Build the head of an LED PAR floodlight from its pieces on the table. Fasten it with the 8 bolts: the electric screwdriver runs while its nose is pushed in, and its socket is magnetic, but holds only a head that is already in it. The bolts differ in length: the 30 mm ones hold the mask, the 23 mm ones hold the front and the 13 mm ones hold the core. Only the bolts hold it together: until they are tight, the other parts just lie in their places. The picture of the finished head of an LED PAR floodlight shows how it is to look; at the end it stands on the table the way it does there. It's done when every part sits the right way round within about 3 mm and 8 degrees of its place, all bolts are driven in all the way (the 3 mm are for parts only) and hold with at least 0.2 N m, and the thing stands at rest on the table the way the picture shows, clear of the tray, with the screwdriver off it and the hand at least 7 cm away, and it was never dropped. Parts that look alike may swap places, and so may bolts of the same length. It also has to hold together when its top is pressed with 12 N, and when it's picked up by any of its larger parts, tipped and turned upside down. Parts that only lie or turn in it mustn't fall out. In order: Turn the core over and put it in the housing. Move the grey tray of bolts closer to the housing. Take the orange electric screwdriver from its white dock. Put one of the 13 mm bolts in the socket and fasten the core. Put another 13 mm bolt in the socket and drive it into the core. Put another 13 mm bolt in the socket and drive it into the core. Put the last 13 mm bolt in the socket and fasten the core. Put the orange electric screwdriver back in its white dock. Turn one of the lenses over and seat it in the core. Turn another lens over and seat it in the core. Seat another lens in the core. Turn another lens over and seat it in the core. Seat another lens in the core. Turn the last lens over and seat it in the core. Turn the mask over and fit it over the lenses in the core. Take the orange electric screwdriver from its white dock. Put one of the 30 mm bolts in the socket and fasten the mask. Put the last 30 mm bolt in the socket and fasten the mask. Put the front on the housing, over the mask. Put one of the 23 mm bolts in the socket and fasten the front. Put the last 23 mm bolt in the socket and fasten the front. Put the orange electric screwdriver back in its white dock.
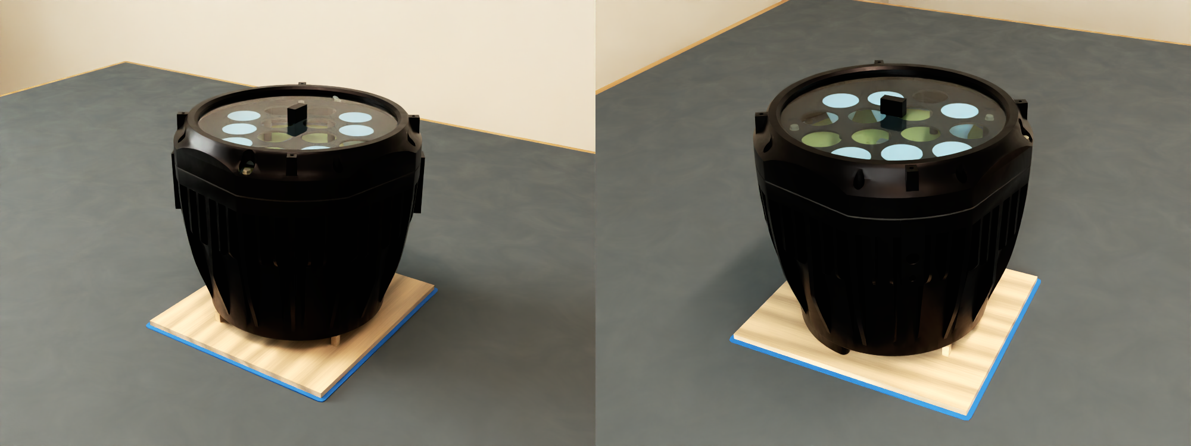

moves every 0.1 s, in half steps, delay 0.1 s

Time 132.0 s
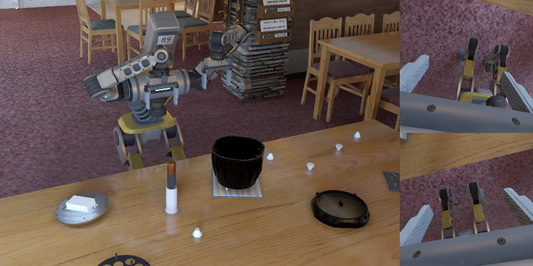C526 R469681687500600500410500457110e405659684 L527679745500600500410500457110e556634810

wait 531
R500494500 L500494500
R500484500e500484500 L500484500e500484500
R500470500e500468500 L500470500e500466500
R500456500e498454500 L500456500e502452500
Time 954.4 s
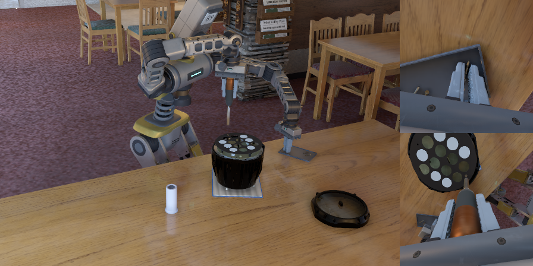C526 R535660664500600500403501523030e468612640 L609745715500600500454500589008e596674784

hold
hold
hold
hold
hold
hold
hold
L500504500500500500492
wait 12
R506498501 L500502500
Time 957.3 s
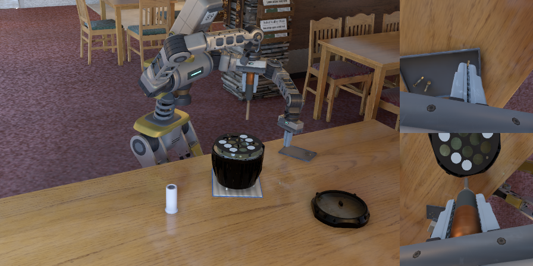C526 R557655669500600500403500523030e486610648 L606736712492600498438497578002e596671784

R586486520 L479478474498444524500
R570492517 L477480473499442526500e500498490
R552496514 L478480476503442529500
R535500511 L479476474505444529500
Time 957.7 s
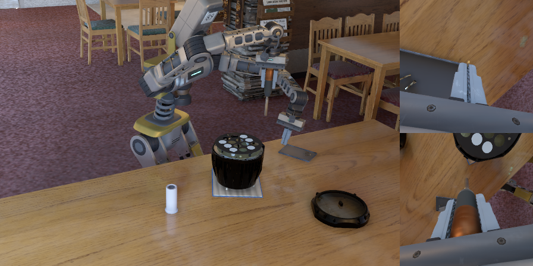C526 R576653673500600500403500523030e506614662 L601731706474596489411481541002e596671781

R517504505 L477478473505444529500
R506504501 L479478474506444532500
L479478474510446534500
L479478474511448537500
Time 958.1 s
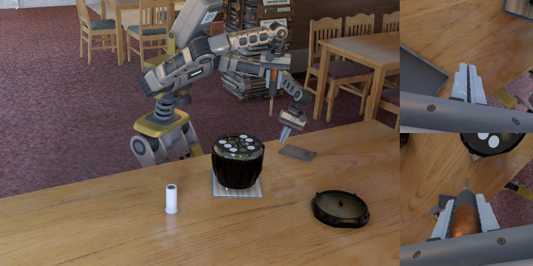C526 R578654674500600500403501523030e508615663 L597726701458589480409458501002e595673779

L479476474511448537500
L480476474513450537500e500502492
L480474474517452540500
L481474472519454540500
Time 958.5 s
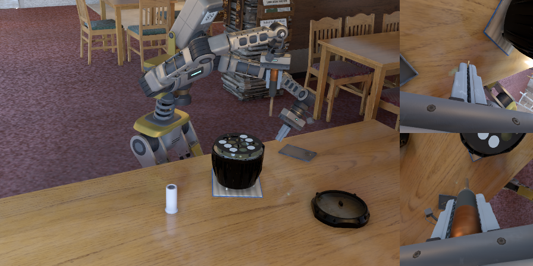C526 R578654674500600500403500523030e508615663 L592721695444577471432437464002e595674777

L479476472521456543500
L479476472521458543500
L480474474522460545500
L482474474524462547500
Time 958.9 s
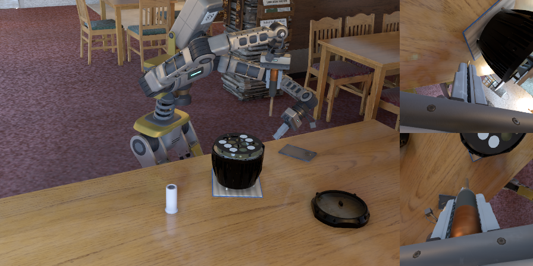C526 R578654674500600500403500523030e508615663 L588716689433565463465429439002e594676775

L482474474524464547500e496508491
L480474474526466548500
L480474474527470550500
L481474472527472552500
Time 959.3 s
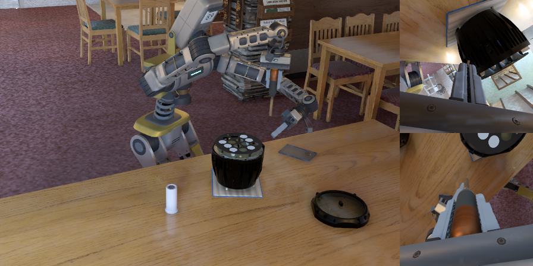C526 R578654674500600500403501523030e508615663 L584710684424546455508438422002e593678773

L481474472527474552500e490532490
L480472474527478552500e486540489
R500498500 L484472475528480554500e482544488
Re499494504 L486470477527482552500e479542490
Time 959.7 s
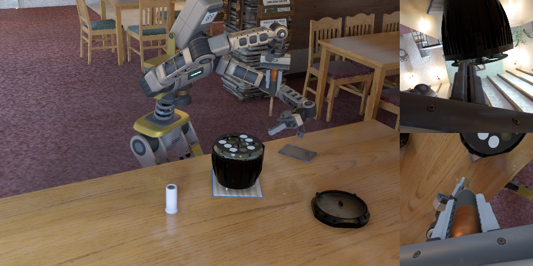C526 R578654674500600500403500523030e509615664 L580704677418523447546470416002e590686769

L485470481524486545500
L489470484518490536500e487524495
R500500500500502500500 L492476488513494527500
L495480493509496516500
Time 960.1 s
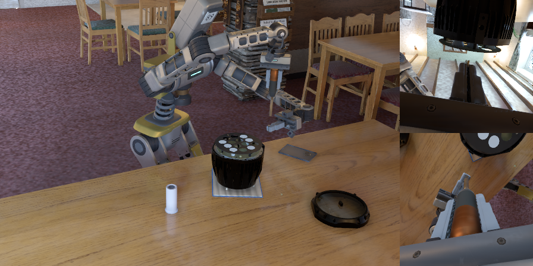C526 R578654674500600500403500523030e508615664 L578698674418508443557494418002e587691768

R500498500 L499484496505498507500
L500490498
L500496500
hold
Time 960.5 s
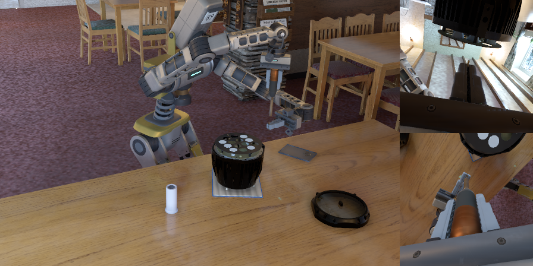C526 R578654673500600500403500523030e508615664 L577695673418506442558500418002e587692768

hold
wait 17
L500500500500500500509
hold
hold
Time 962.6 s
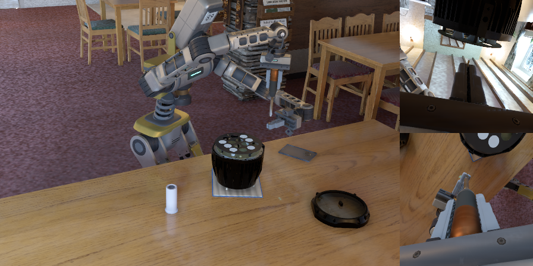C526 R578654673500600500403500523030e508615664 L577695673418506442558500418002e587691768

hold
L500498500500500500509
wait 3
R500500500
R498510500
R498528500
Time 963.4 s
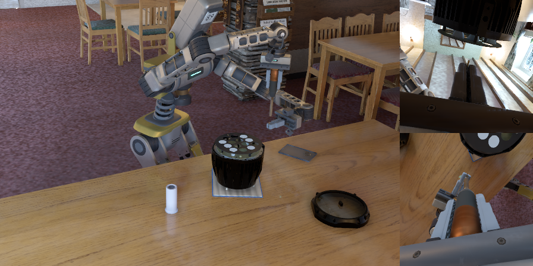C526 R578654674500600500403500523030e508615664 L577695673418506442558500418003e587691768

R498538500e499520471
R498530500
R498512502
R498500502
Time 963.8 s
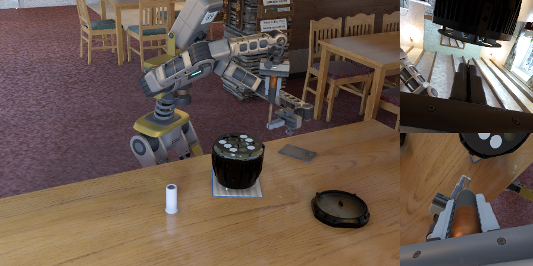C526 R578661673500600500403500523030e508618659 L577695673418506442558500418003e587691768

hold
hold
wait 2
R500500500
R500502500
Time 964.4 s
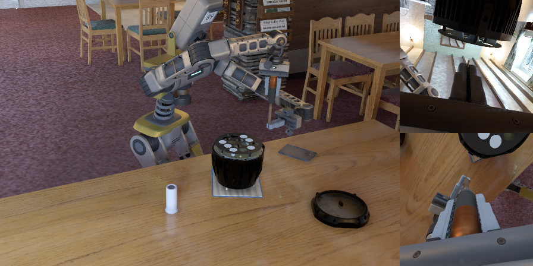C526 R578661673500600500403500523030e508618659 L577695673418506442558500418003e587691768

R500504502
R498506502
R498506500
R498504500500498500500
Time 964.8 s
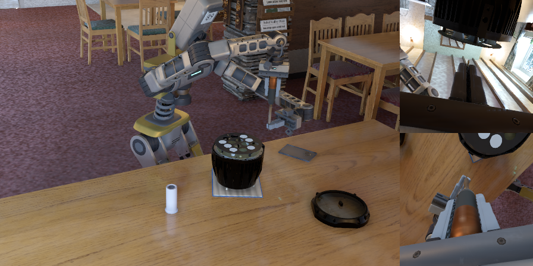C526 R578662674501600500403501523030e508618659 L577696673418507443558500418003e587691768

R500504500500494500500
R500502502500484500500
R500502500500472502500
R500502500500460502500
